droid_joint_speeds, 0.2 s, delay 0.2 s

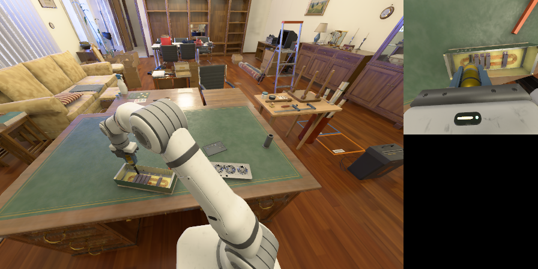R joints -47 39 83 -1 59 -116, 480 449 147, 1 0 -100, -28 -96 -1, 33. Torso joints 430. Base. Camera 7 139 709, 74 -9 -66, -12 -99 0

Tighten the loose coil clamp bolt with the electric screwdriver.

[0.00, 0.00, 0.00, 0.00, 0.00, 0.00, 1.00, 0.000, 0.000, 0.000, 0.00]
